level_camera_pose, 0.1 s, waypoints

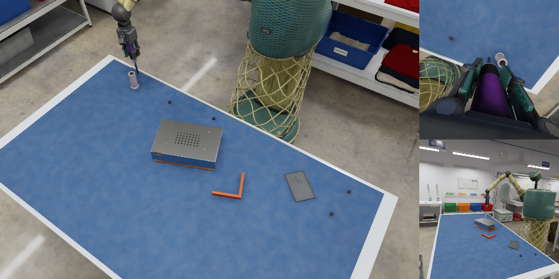R -400 1096 1348, 2 100 1, -89 1 46, 34. Base. Camera 2132, -1 81 59, 100 1 0
R400774587502600501411501546034 B500500500

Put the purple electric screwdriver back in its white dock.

R392774594501600502412500547025
